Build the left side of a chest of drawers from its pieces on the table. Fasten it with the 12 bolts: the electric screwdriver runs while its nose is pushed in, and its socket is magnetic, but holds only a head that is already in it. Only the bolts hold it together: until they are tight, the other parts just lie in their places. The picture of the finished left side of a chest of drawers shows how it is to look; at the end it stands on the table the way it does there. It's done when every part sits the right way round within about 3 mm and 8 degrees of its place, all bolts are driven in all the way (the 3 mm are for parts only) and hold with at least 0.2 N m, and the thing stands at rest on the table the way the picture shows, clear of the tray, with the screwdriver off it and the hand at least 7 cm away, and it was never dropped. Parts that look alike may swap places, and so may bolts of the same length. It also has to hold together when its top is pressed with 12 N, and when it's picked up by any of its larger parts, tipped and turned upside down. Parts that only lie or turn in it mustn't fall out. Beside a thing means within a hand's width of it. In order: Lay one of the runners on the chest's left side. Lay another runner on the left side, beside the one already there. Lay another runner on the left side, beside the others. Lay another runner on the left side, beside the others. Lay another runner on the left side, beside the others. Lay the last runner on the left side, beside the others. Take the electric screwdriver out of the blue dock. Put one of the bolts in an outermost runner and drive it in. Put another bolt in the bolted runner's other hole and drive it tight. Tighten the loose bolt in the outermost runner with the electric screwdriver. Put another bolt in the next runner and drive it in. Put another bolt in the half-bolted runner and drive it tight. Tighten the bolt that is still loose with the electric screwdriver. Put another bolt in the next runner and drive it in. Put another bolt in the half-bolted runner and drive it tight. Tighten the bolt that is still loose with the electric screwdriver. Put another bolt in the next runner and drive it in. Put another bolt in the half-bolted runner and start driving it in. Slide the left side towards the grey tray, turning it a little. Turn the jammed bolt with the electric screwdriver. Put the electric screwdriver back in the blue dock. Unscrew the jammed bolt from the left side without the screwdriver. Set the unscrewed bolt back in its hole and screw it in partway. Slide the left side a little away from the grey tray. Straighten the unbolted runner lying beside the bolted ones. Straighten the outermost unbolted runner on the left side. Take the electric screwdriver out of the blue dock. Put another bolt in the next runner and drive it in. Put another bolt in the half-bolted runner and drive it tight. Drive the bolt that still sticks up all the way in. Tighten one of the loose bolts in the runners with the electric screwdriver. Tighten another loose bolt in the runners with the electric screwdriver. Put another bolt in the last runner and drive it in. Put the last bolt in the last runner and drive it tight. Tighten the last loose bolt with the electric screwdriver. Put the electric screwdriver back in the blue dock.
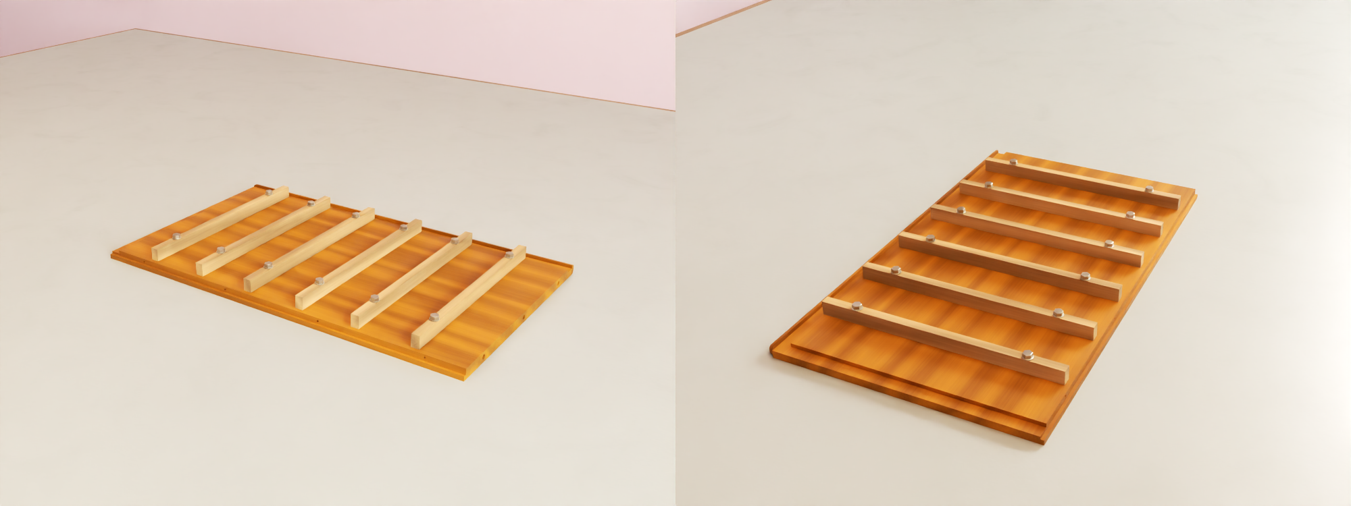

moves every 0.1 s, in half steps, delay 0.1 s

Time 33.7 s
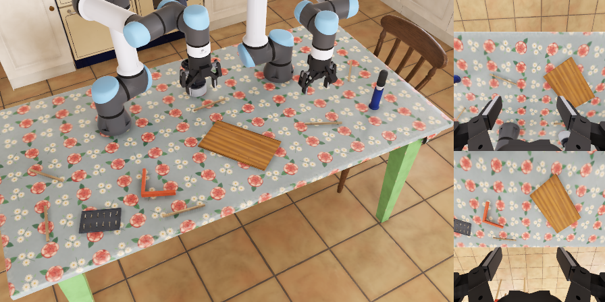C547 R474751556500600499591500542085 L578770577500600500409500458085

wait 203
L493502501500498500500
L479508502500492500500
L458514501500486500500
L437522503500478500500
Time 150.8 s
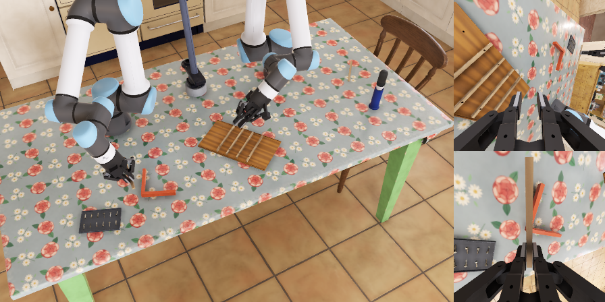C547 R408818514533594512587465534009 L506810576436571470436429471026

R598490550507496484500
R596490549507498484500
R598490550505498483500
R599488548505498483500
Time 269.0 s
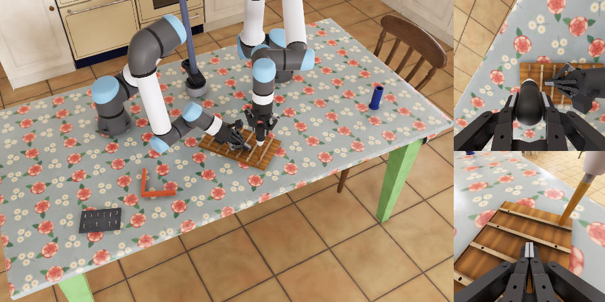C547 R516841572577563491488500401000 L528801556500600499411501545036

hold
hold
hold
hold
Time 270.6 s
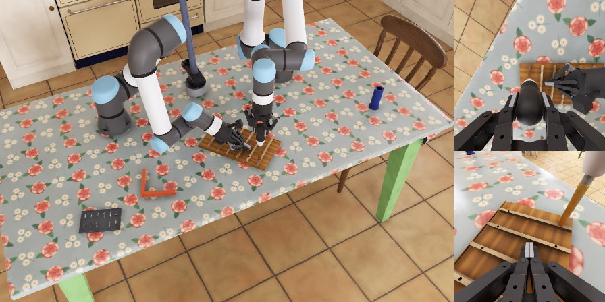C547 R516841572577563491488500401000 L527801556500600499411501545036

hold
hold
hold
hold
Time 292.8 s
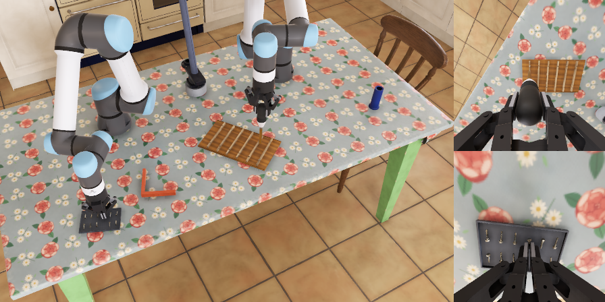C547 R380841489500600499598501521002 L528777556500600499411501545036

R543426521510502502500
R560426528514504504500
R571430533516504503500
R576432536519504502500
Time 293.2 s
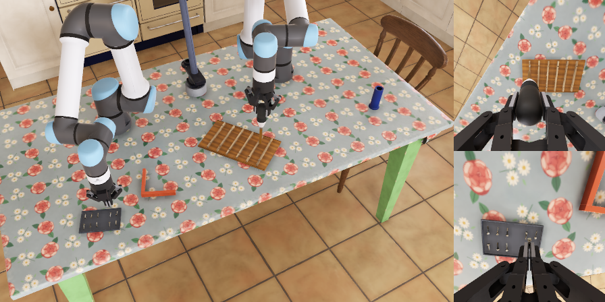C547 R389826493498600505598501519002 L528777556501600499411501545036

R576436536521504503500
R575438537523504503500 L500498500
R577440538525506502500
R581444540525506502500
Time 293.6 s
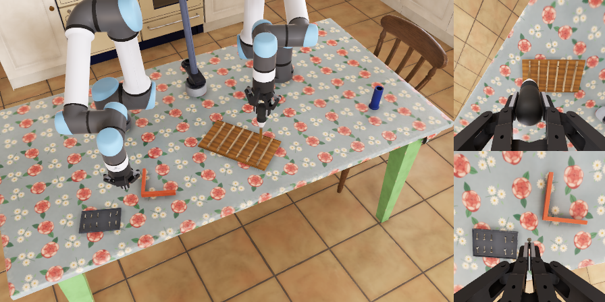C547 R406812502496598519599501516002 L528776556501600499411501545036

R586454542527506503500
R593464543528506501500
R593476543530506502500
R595486546530506502500
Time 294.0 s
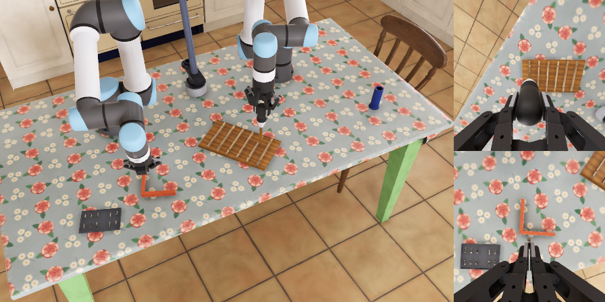C547 R424802511495593537599501512002 L527776556501600499411501545036

R595494546530508502500
R597498547530508500500
R595498546530508500500
R595498546532508501500
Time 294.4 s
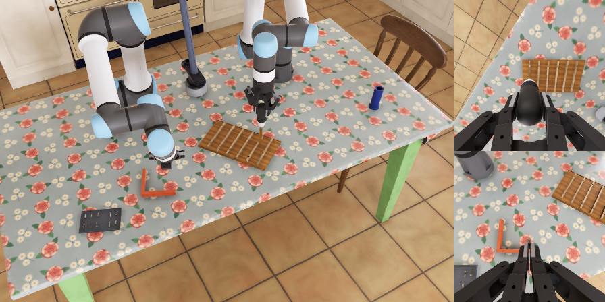C547 R445799521495583555600501507002 L527776556501600499411501545036

R596500545531506498500
R596502545531506498500
R598500545530508500500
R599500543530508500500
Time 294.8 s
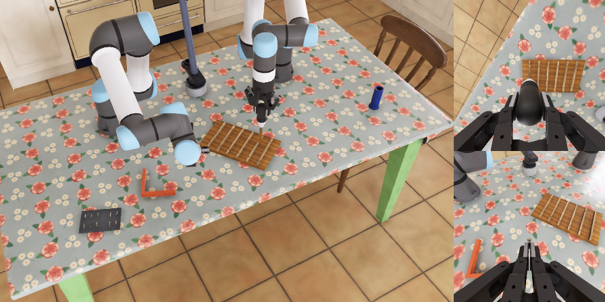C547 R466799531497569572600500503002 L527776556501600499411501545036

R599502543531508498500
R596504545529508498500
R596512545529508498500
R594520544529508498500
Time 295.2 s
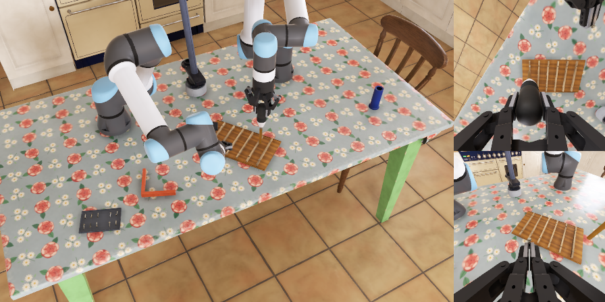C547 R487799541501553585600500499002 L527776556501600499411501545036

R591532542527508499500 L503498508500498500500
R589540541525508498500 L510498522500496500500
R587550540525508498500 L522498540500488500500
R586556538523506497500 L530498557500480500500
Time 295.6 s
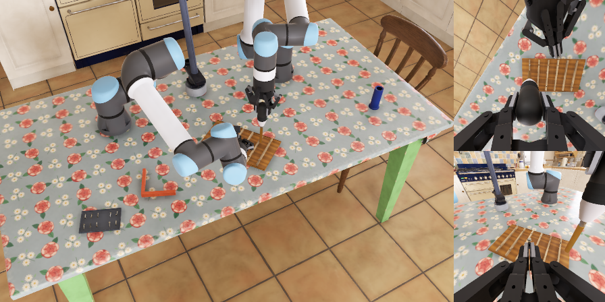C547 R507805550505536593600500494002 L528777558501600499410501544036

R584558537521506496500 L534496567500474500500
R583560541521506496500 L536496573502472501500
R578558545519506497500 L535498565502476501500
R575558553516506498500 L528502556501480498500
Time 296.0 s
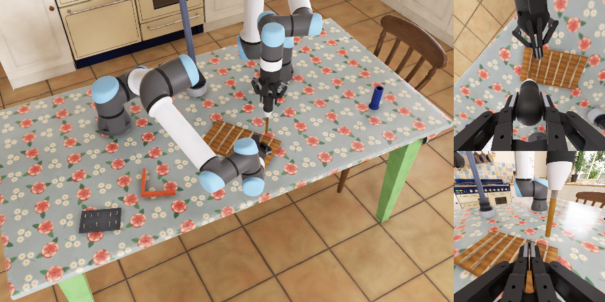C547 R525816558509521597600500491002 L536776572500600499404500527036

R561550560512504499500 L519508537501488498500
R542542569 L508516517
R524528561503502499500 L502522505
R511518544 L499522502
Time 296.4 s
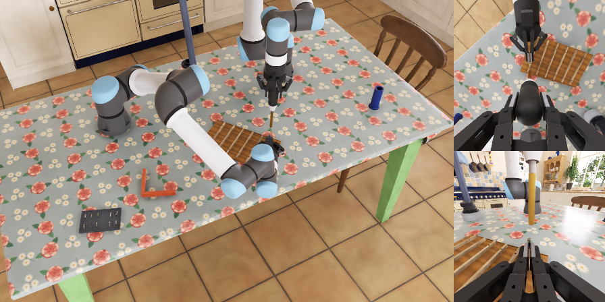C547 R539827571511513599599500489002 L540779581500600499402501518036

R505510524 L500514500
R502502510500502500500
L500498500
hold
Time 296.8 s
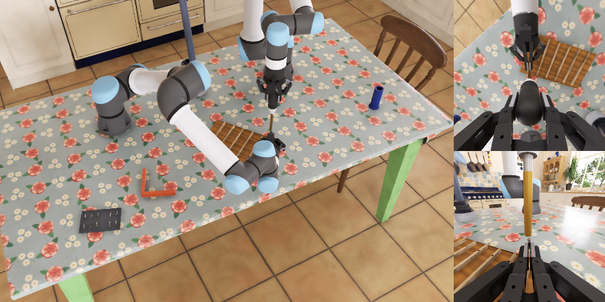C547 R540829578512512599599500488002 L540782581501600499402501518036

hold
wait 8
L500500500
L504502502
L505504502
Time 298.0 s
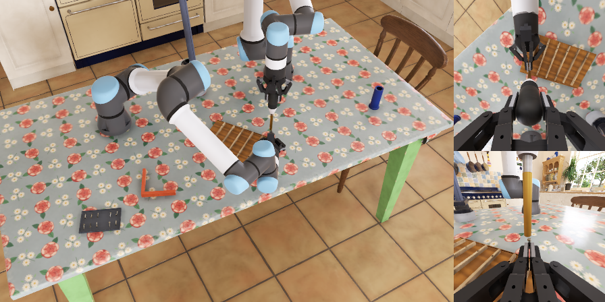C547 R540829578512512599599500488002 L540782581501600499402501518036

hold
L500502500
L500504500
L500504500
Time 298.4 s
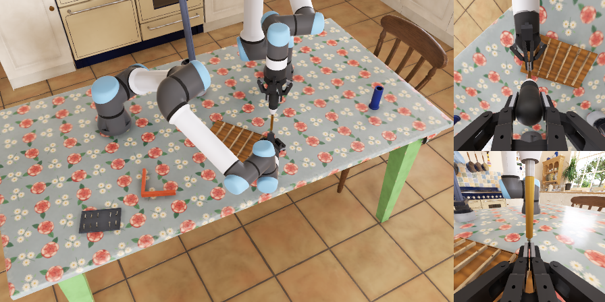C547 R540829578512512599599500488002 L541783581501600499402501518036

L500502500
L500502500
hold
L500500500
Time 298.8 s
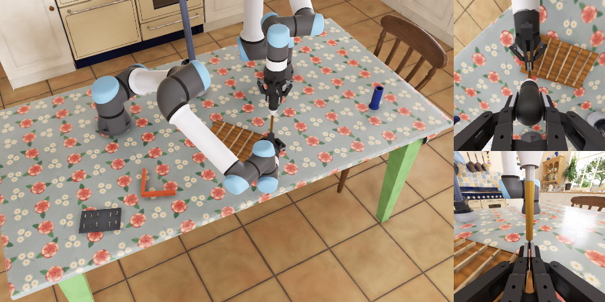C547 R540829578512512599599500488002 L541784581501600499402501518036

hold
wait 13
L500500500500496500500
L498500499500484500500
L498500499500472500500
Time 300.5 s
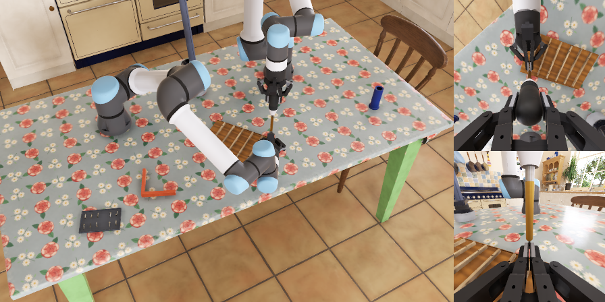C547 R540830578512512599599500488002 L541784581501600499401501515036

L498500499500468500500
L500500500500468500500
L501500498499468502500
L503500499499468502500
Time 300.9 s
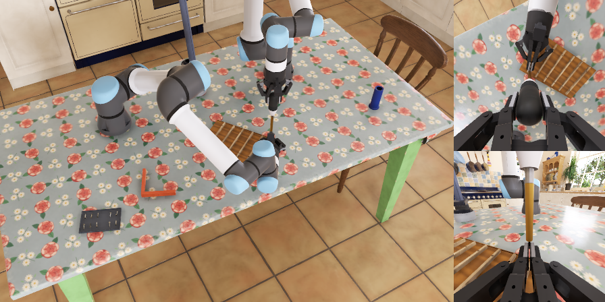C547 R540829578512512599599500488002 L540785581501600499400501491036

L502500501500470500500
L502500501500468500500
L499500502500468500500
L499500502500480500500
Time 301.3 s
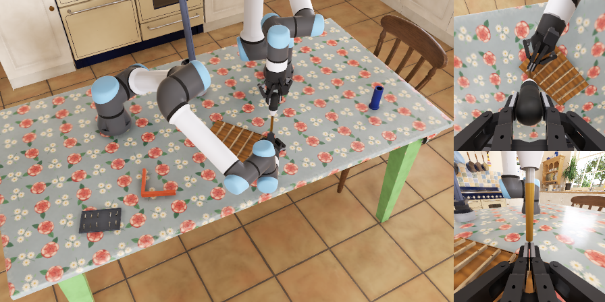C547 R540830578512512599599500488002 L541785581500600500406500467036

L498500499500518500500
L499500497500550500500
L500500500500562500500
L500500500500564500500
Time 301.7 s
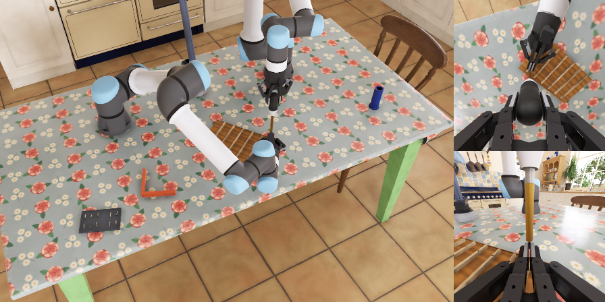C547 R540830578512512599599500488002 L540785581501600500401501485036

L500500500500564500500
L500500500500564500500
L500500500500564500500
L500500500500562500500
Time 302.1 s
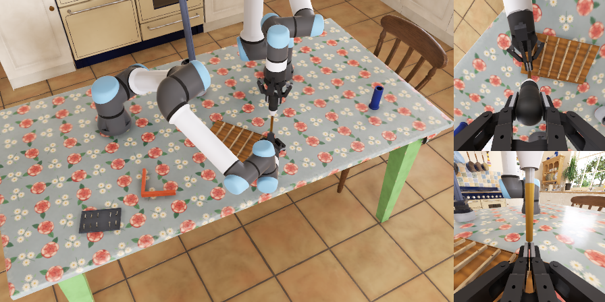C547 R540830578512512599599500488001 L541785581501600499406501534036

L500500500500564500500
L500500500500552500500
L500500500500518500500
L500500500500486500500
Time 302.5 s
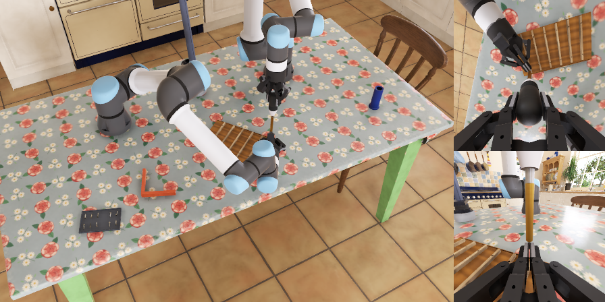C547 R540830578512512599599500488002 L541785581501600499427501568036

L500500500500474500500
L500500500500472500500
L500498500500472500500
L500500500500476500500
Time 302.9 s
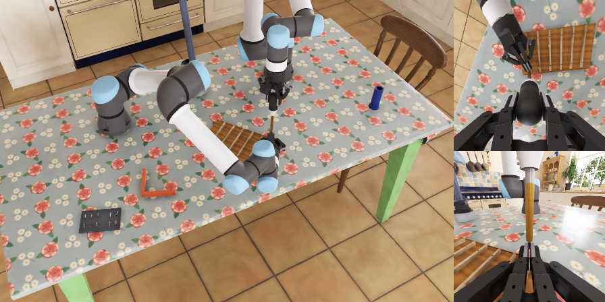C547 R540830578512512599599500488002 L541785581501600499415501553036

L500500500500486500500
hold
hold
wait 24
R500500500500500500507
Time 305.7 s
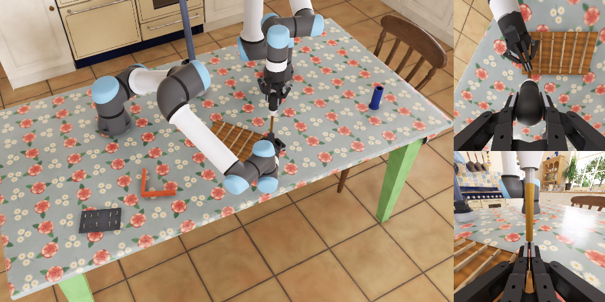C547 R540830578512512599599500488002 L541785581501600499411501545036

hold
hold
hold
hold
hold
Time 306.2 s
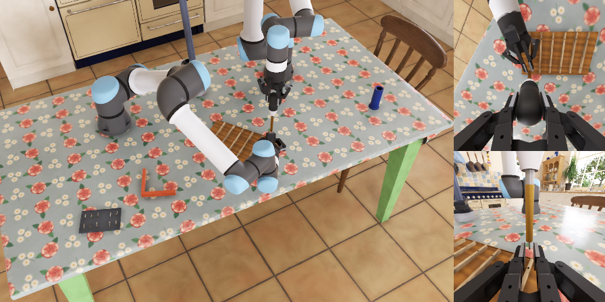C547 R540829578512512599599500488013 L541785581501600499411501545036

hold
R498498490
R497498477
R495500463493492501500
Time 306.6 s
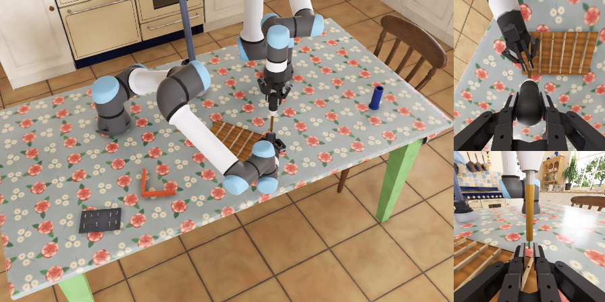C547 R540829576512512599599500488013 L541785581501600499411501545036

R492504453482480501487
R493510447474472499500 L500508500
R492516448470468500500 L500522500
R494524454468468499500 L500534500
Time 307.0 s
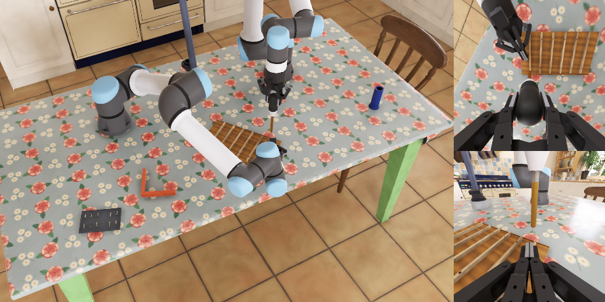C547 R538831565497526596600499503000 L541787581501600499411501545036

R494532460470470498500 L501538498
R496534474479478497500 L500534500
R499532488490488498500 L500524500
R499526497 L500512500
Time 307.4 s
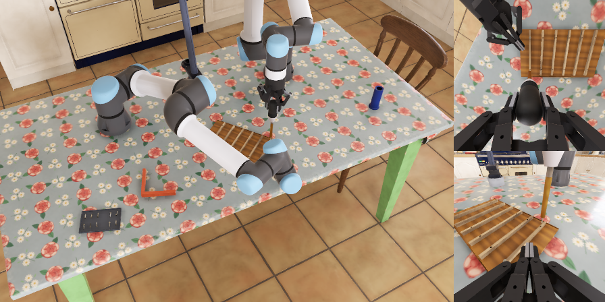C547 R537837558481544588598500521000 L541795581501600499411501545036

R498518499
R500508500
hold
hold
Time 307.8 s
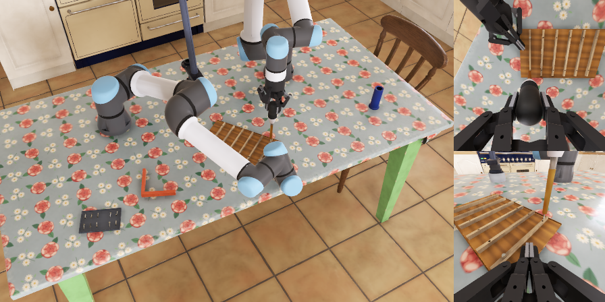C547 R537840558480544588597500522000 L541796581501600499411501545036

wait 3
R500502500
R500506500
R500508500
R500508500
